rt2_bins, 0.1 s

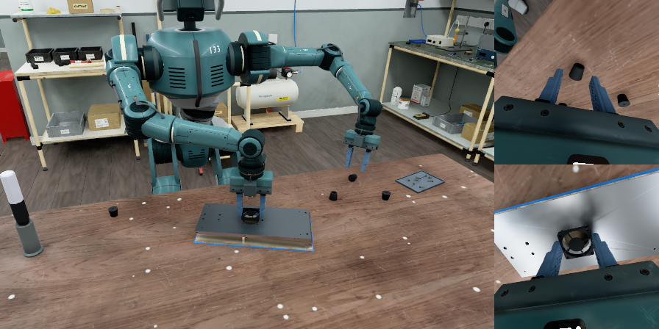R 494 72 65, 0 0 -100, 37 93 0, 48. L 312 516 51, 16 -20 -97, 77 64 0, 45. Base. Camera 1296 -184 656, -85 26 -47, 29 96 1

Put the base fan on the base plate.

0 128 127 127 128 128 128 166 128 128 128 128 128 128 152 128 128 128
